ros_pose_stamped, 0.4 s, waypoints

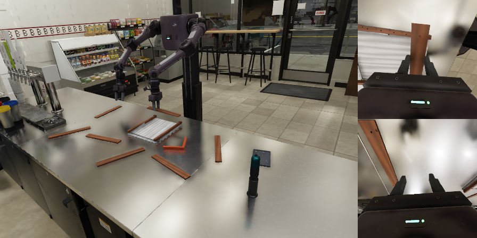R 502 -352 119, 35 12 -93, -18 98 6, 60. L 496 83 120, -2 -7 -100, -100 -8 3, 37. Base. Camera 1641 1214 751, -71 -57 -42, -60 80 -6
right_pose: {position: {x: 0.5016, y: -0.3520, z: 0.1189}, orientation: {x: -0.083, y: 0.979, z: 0.045, w: 0.182}}
right_gripper: {position: 0.0596}
left_pose: {position: {x: 0.4965, y: 0.0827, z: 0.1202}, orientation: {x: 0.736, y: -0.676, z: 0.015, w: 0.032}}
left_gripper: {position: 0.0366}
base: {forward: 0.0000, left: 0.0000, turn_left: 0.000}

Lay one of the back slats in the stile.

right_pose: {position: {x: 0.5216, y: -0.3928, z: 0.1138}, orientation: {x: -0.082, y: 0.982, z: -0.055, w: 0.163}}
left_pose: {position: {x: 0.4970, y: 0.0875, z: 0.0746}, orientation: {x: 0.722, y: -0.691, z: 0.000, w: 0.002}}
left_gripper: {position: 0.0270}
base: {forward: 0.0000, left: -0.0001, turn_left: -0.001}
